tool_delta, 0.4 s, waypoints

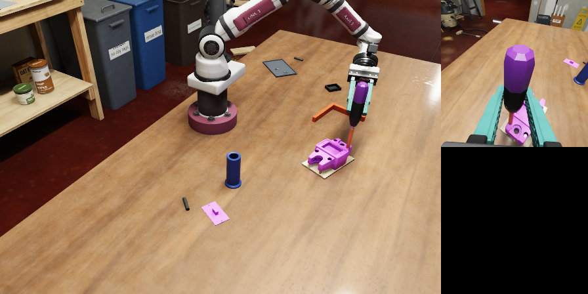R 383 589 943, -27 50 -82, -95 1 31, 32. Camera 1528, 0 61 79, 100 0 0

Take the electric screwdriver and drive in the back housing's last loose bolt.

R498499499500500500468
